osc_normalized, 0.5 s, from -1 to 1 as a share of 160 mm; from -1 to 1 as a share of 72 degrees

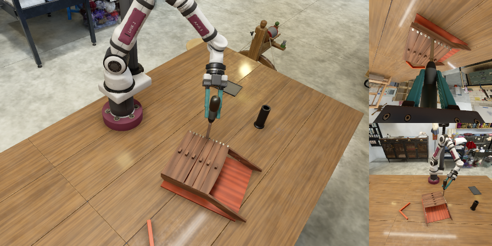R 373 105 204, 46 -54 -71, 76 65 0, 29. Camera 682 -484 829, -41 56 -72, 75 65 8

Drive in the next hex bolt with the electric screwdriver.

[0.000, -0.003, -0.009, 0.000, 0.000, 0.000, 1.00]
